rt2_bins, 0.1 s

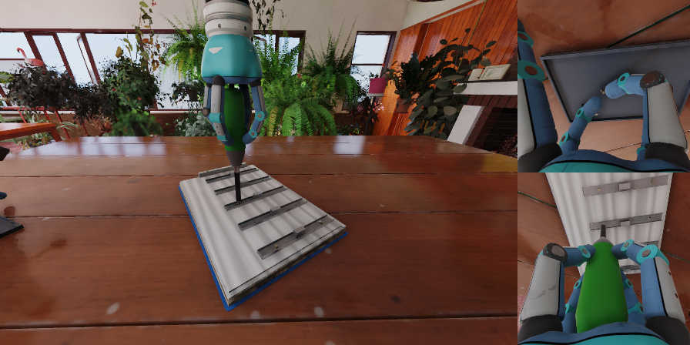R 433 -115 152, 1 0 -100, -71 -71 -1, 26, tips 0 -20 122, 20 0 122, 0 19 122, -21 0 122. L 573 344 10, 0 0 -100, -8 -100 0, 10, tips 0 12 111, 91 0 113, 0 -12 111, -91 0 113. Base. Head -24 25. Camera 163 -37 216, 83 -36 -42, -40 -92 0

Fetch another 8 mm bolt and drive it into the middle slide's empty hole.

0 128 128 128 128 128 128 233 128 128 128 128 128 128 128 128 128 128 128 128 128 128 126 128 128 128 234 128 128 128 128 128 128 128 128 128 128 128 128 128 128 128 128 128
